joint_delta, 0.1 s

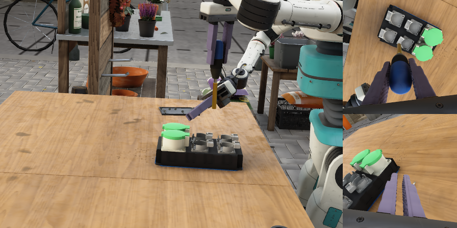R joints 53 49 -102 107 -53 -18 -34, 466 -30 843, 56 74 -37, 52 -67 -53, 11. L joints 94 41 -75 116 99 -99 25, 393 129 1065, 4 -9 -100, 78 62 -2, 36. Torso joints 400. Base. Camera 337 1789 1363, 10 -96 -27, -99 -12 6

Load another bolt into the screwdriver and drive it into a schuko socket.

R549489460507623492500500 L500507502505505497499490 B500500500
